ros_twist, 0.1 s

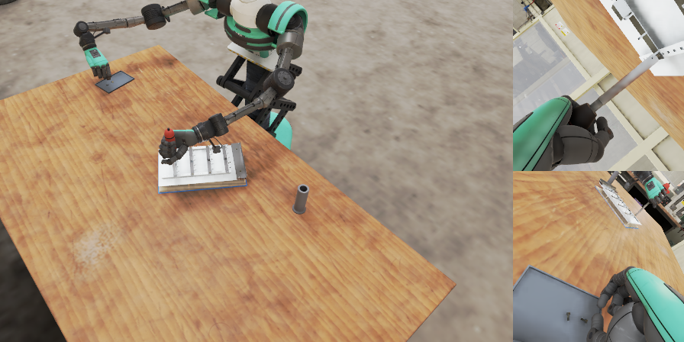R 622 -369 39, 5 8 -100, 17 98 9, 2, tips 18 35 106, 18 59 108, 6 44 74, -10 40 66, -21 39 59. L 869 298 167, 96 25 -11, -23 96 16, 0, tips 35 -64 103, 20 -38 67, 5 -36 68, -10 -33 63, -22 -31 61. Base. Camera 1405 1048 1115, -55 -39 -74, -63 77 6

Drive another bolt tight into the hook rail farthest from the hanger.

right_twist: {linear: {x: 0.000, y: 0.000, z: 0.000}, angular: {x: 0.00, y: 0.00, z: 0.00}}
right_gripper: {position: 0.001}
right_thumb: {thumb_x: 0.000, thumb_y: 0.000, thumb_z: 0.000}
right_index: {index_x: 0.000, index_y: 0.000, index_z: 0.000}
right_middle: {middle_x: 0.000, middle_y: 0.000, middle_z: 0.000}
right_ring: {ring_x: 0.000, ring_y: 0.000, ring_z: 0.000}
right_little: {little_x: 0.000, little_y: 0.000, little_z: 0.000}
left_twist: {linear: {x: 0.008, y: 0.000, z: -0.003}, angular: {x: 0.00, y: 0.00, z: 0.00}}
left_gripper: {position: 0.000}
left_thumb: {thumb_x: 0.000, thumb_y: 0.000, thumb_z: 0.000}
left_index: {index_x: 0.000, index_y: 0.000, index_z: 0.000}
left_middle: {middle_x: 0.000, middle_y: 0.000, middle_z: 0.000}
left_ring: {ring_x: 0.000, ring_y: 0.000, ring_z: 0.000}
left_little: {little_x: 0.000, little_y: 0.000, little_z: 0.000}
cmd_vel: {linear: {x: 0.000, y: 0.000}, angular: {z: 0.00}}
